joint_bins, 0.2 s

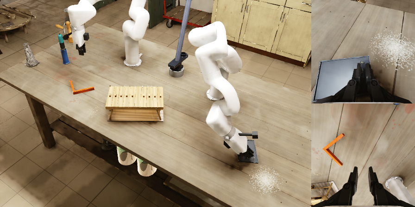R joints -23 -23 -3 144 -1 59 42, 371 -480 200, 0 0 -100, -92 -39 0, 24. L joints -156 -39 126 127 -33 30 118, 431 663 49, -26 68 -69, 93 36 0, 10. Camera 1419 793 1126, -63 -42 -65, -56 83 0

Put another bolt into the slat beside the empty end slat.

128 128 128 128 128 128 128 70 127 127 129 127 129 128 128 29
